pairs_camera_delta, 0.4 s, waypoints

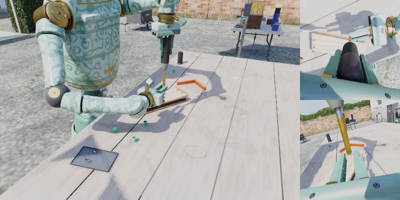R 59 -56 990, 56 -39 73, 83 27 -49, 16. L 64 -203 917, 0 88 48, -88 23 -42, 36. Base. Camera 577, 0 -88 -48

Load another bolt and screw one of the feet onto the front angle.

R: position x=-3 y=+1 z=-3 | L: position x=+0 y=-13 z=-5 rotation rx=-0.1 ry=+0.0 rz=+0.0 grip=-10 | base forward=+0 left=+0 turn_left=+0.0
